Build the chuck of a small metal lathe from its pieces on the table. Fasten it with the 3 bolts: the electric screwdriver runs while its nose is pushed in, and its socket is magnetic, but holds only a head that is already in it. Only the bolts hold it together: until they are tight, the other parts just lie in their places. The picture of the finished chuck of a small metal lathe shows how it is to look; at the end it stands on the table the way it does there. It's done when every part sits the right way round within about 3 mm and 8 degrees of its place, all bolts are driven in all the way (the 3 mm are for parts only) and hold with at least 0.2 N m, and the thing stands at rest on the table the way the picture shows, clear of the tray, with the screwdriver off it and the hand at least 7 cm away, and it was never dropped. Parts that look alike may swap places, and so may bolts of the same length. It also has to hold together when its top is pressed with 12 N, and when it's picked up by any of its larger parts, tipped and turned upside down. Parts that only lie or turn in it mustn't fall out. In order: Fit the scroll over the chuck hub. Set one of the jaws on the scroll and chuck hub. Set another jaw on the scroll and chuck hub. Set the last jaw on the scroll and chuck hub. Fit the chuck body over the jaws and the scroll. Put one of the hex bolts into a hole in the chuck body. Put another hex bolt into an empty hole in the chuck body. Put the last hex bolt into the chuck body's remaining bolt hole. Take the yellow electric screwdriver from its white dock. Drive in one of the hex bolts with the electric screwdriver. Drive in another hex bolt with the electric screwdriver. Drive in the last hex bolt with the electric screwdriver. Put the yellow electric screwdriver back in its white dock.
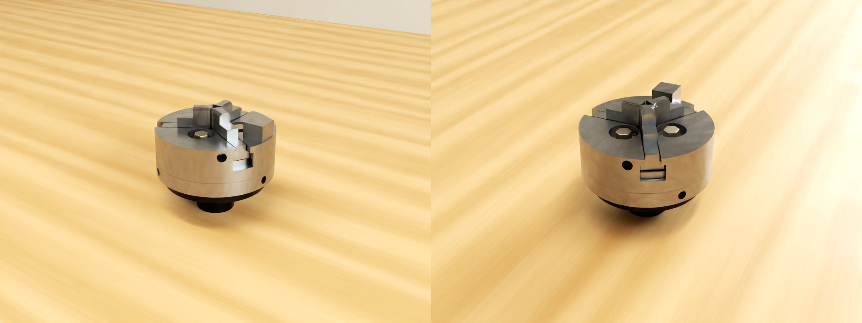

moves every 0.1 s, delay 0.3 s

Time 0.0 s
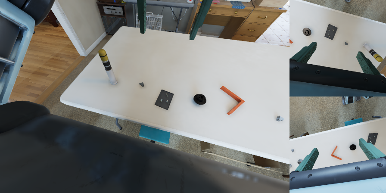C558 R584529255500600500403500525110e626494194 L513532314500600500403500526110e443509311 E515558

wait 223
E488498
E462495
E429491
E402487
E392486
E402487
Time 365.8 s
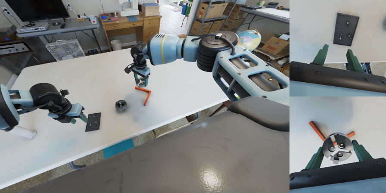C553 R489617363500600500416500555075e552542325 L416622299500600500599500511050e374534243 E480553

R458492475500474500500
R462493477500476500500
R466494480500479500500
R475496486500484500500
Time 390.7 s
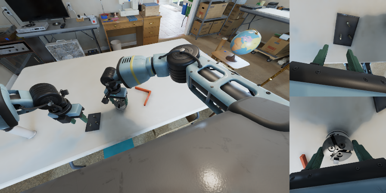C553 R460631333500600500401500512075e531550320 L416622299500600500599500511050e374534243 E480553

hold
R501501499
hold
R501501500
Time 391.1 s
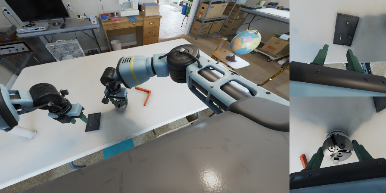C553 R460631333500600500401500512075e531550320 L416622299500600500599500511050e374534243 E480553

hold
R501501501
R500501501
hold
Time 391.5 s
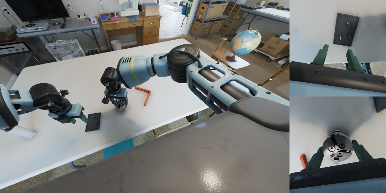C553 R461631333500600501401500512075e532550320 L416622299500600500599500511050e374534243 E480553

hold
R499501500
R499500499
hold
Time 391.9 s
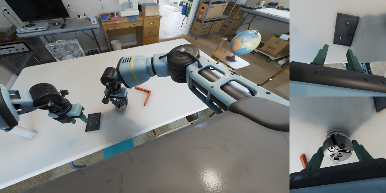C553 R460631333500600500401500512075e532550320 L416622299500600500599500511050e374534243 E480553

R500501499
R501500499
hold
R500501501
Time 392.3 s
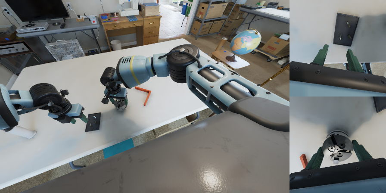C553 R460631333500600500401500512075e531550320 L416622299500600500599500511050e374534243 E480553

hold
hold
hold
hold
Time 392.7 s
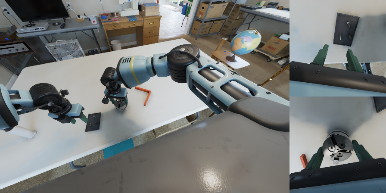C553 R460631333500600500401500512075e532550320 L416622299500600500599500511050e374534243 E480553

hold
Re506520500
hold
hold
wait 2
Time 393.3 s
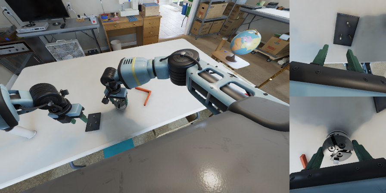C553 R460631333500600500401500512075e533555320 L416622299500600500599500511050e374534243 E480553

hold
hold
hold
hold
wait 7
